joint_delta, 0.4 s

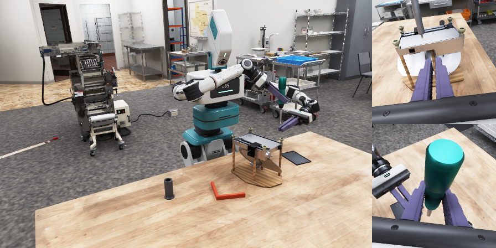R joints 102 18 -74 104 -109 70 46, 505 112 369, 55 55 -63, 71 -71 1, 31. L joints 49 61 -55 95 -38 58 -79, 476 133 199, 8 -96 -28, -100 -9 1, 7. Torso joints 312. Base. Camera 1533 -942 768, -85 41 -34, 45 89 -5

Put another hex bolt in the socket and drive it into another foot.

R477562499438544454372469 L653538393563216595739505 T499 B500500500
